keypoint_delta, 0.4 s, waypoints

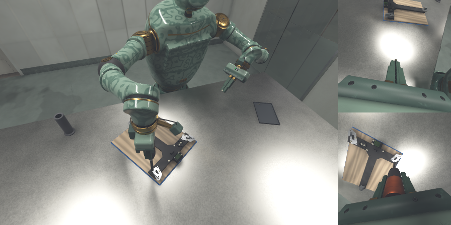R -63 473 279, -1 100 0, 0 0 -100, 35. L 276 545 661, -54 73 -42, -62 0 79, 2. Base. Camera 643, 0 73 68, 100 0 0

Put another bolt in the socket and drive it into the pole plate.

R500505499499499491498500511 L500500499503501497497501505 B500500500
